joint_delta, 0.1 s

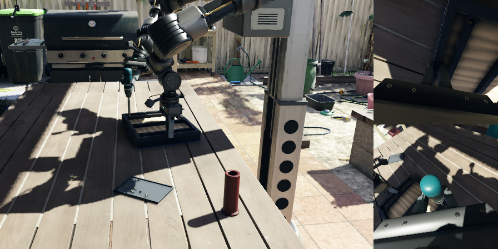R joints 76 33 -116 103 -6 -15 -102, 545 -54 194, 37 69 -63, 88 -47 0, 36. L joints 66 23 -112 102 -63 -28 2, 383 166 44, 0 0 -100, 25 -97 0, 13. Torso joints 860. Base. Camera 453 1439 543, -10 -93 -34, -99 10 2

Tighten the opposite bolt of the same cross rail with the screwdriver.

R512501497491490543487465 L501499500500499500501487 B500500500
